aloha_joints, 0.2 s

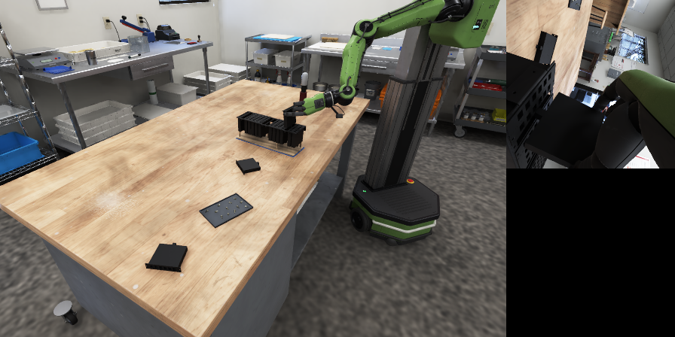R joints -41 71 64 -65 57, 95 -828 177, -74 -59 -33, 61 -79 5, 48, tips 16 4 125, 16 89 126, 6 45 63, -10 43 56. Torso joints 766. Base. Camera 1111 -1306 606, -81 25 -54, 29 96 0
[-0.721, 1.242, 1.121, -1.140, 0.997, 0.50, 0.016, 0.004, 0.125, 0.016, 0.089, 0.126, 0.006, 0.045, 0.063, -0.010, 0.043, 0.056, 0.766, 0.000, 0.000, 0.000]

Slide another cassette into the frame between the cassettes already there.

[-0.724, 1.238, 1.113, -1.120, 1.007, 0.35, 0.017, 0.034, 0.122, 0.017, 0.061, 0.123, 0.006, 0.045, 0.063, -0.010, 0.043, 0.056, 0.766, 0.000, 0.000, 0.000]
